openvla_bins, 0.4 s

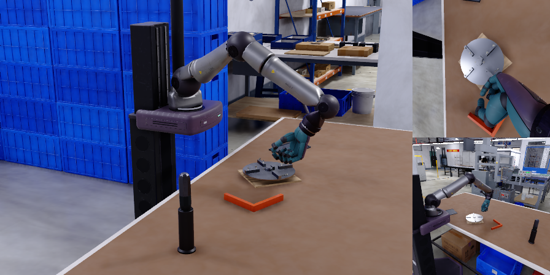R 211 55 1774, -90 43 -5, 26 63 73, 0, tips 17 36 106, 18 58 108, 7 43 74, -10 40 66, -21 39 60. Base. Camera 682, -1 -96 -29

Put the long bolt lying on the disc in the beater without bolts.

138 130 136 169 101 96 1 128 128 128 128 128 128 128 128 128 128 128 128 128 128 128 128 128 128
